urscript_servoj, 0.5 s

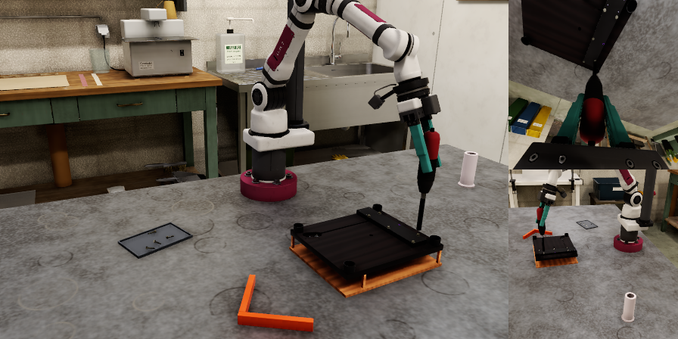R joints -14 26 90 -7 49 -26, 496 137 226, 35 15 -93, -40 92 0, 34. Camera 1182 -538 537, -87 36 -34, 38 92 0
servoj([-0.2388, 0.4560, 1.5675, -0.1292, 0.8612, -0.4589])
rq_move(148)

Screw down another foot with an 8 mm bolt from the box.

servoj([-0.2402, 0.4640, 1.5851, -0.1182, 0.8307, -0.4522])
rq_move(255)
